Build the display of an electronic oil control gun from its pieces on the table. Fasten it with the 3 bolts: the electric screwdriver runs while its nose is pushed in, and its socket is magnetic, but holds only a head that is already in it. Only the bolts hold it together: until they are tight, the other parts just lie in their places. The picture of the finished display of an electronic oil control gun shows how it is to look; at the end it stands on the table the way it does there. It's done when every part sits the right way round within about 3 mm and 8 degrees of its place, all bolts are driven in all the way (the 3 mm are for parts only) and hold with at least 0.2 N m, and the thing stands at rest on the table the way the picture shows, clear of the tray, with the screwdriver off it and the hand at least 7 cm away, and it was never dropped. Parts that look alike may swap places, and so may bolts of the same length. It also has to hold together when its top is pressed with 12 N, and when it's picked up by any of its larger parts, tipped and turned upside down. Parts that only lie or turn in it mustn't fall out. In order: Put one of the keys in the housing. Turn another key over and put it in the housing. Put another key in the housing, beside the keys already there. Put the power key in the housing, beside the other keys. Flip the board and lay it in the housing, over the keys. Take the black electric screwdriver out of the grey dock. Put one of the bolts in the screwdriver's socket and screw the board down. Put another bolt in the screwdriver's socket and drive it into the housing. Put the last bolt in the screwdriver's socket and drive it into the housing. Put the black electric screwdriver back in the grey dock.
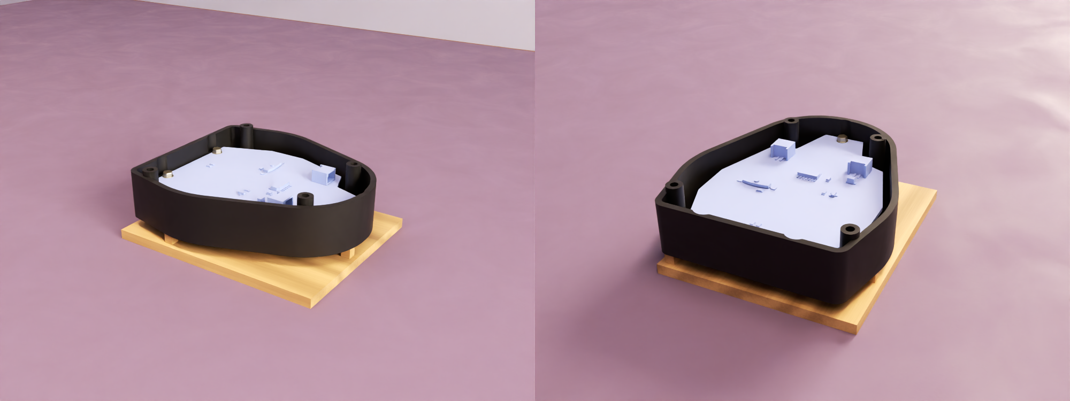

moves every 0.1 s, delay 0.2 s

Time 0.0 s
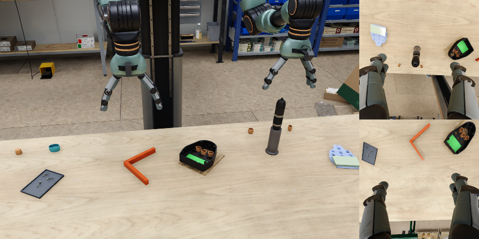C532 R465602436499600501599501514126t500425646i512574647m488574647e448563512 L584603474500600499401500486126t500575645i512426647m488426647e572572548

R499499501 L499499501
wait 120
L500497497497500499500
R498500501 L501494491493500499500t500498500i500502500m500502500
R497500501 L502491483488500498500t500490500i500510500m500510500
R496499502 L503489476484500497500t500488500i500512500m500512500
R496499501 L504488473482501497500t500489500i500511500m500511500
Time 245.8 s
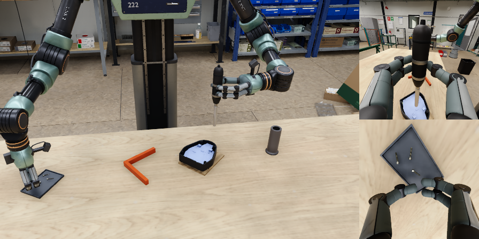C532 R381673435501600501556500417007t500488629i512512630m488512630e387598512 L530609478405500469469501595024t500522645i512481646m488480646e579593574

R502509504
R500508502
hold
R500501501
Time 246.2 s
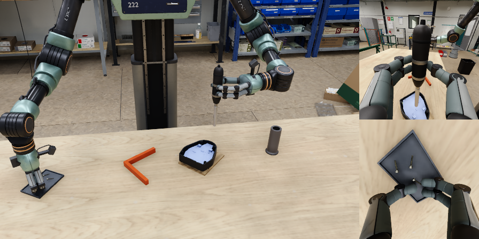C532 R383678437500600501557501418007t500488629i512512630m488512630e389599513 L530609478405500469469501595024t500522645i512481646m488480646e579593574

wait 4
R500500501
R500501501t500505500i500495500m500495500
R500502501
Rt500505500
R499503501t500504501i500496501m500496501
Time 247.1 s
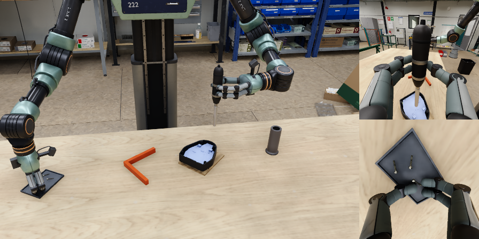C532 R383678437501600501557500418005t500489629i512511630m488511630e389599513 L530609478405500469469501595024t500522645i512481646m488480646e579593574

Rt500500499i500499500m500499500
R499503502t500501499i500498499m500498499
Rt500503497i500497498m500497498
R499502502t500504498i500497499
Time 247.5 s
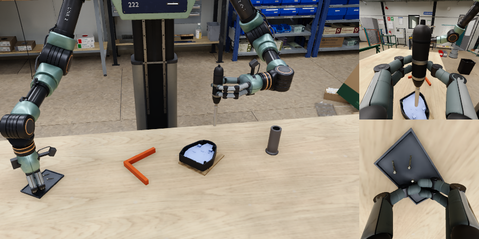C532 R383679436501600501557500418000t500494629i512506630m488506630e390599513 L530609478405500469469501595024t500522645i512481646m488480646e579593574

R499501502t500501500i500499500m500499500
R499501502i500499501m500500501
hold
hold
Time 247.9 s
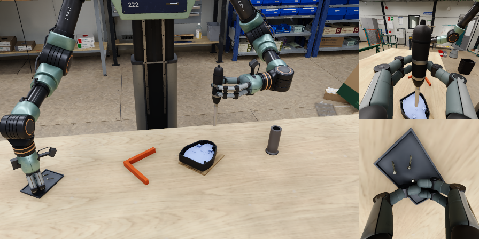C532 R383679437501600501557500418000t500495627i512505629m488504629e390599513 L530609478405500469469501595024t500522645i512481646m488480646e579593574

Rt500501500
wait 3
R499500502 Li500522491
R498497502
R498493502m500499500
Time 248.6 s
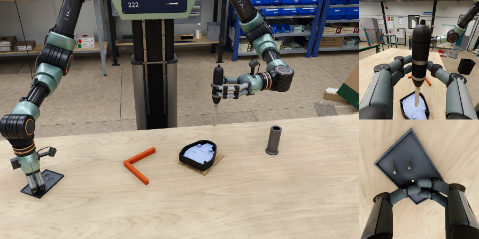C532 R383679437501600501557500418000t500495628i512505629m488504629e390599513 L530609478405500469469501595024t500522645i512481646m488480646e579593574

R499487501
R500485501t500502499
R500485501
R500488501
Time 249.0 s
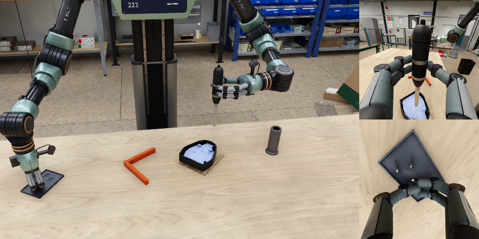C532 R383676437501600501557500418000t500494628i512504630m488504630e388599514 L530609478405500469469501595024t500522645i512481646m488480646e579593574

R499493501
hold
hold
hold
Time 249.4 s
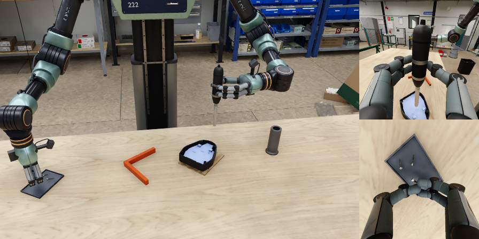C532 R383672437500600501557500418000t500495628i512504630m488504630e387599515 L530609478405500469469501595024t500522645i512481646m488480646e579593574

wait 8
R504498502500502498500 L498498500
R510496503500505495500 L495498499500500501500
R518494505501510490500 L491498498500501502500
R524492508502514485500 L489499497499501502500
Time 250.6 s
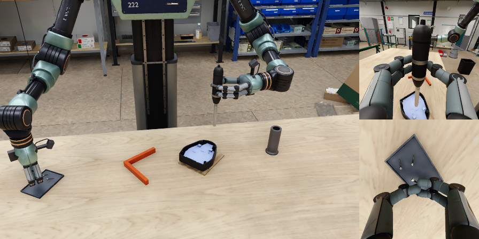C532 R383671437502600501556500417000t500495628i512504630m488504630e387599515 L530609478405500469469501595024t500522645i512481646m488480646e579593574

R529492509502516483500 L486499494499502502500
R532492507502517482500 L483499493499502503500
R531493505502517482500 L481499492500502504500
R531492505502517481500 L480500492500502504500
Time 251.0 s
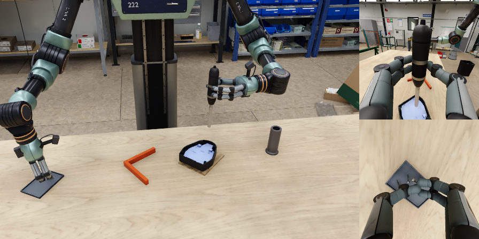C532 R394669440521598501538493408000t500495628i512504630m488504630e385599518 L525609476404497471471500596024t500522645i512481646m488480646e573598571

R530492508502517481500 L479499491499502504500
R530491509502517481500 L479499491499502504500
R529491510502517482500i500498499 L479499491499502503500
R531491510502517481500t500502499m500498499 L479499490499502504500
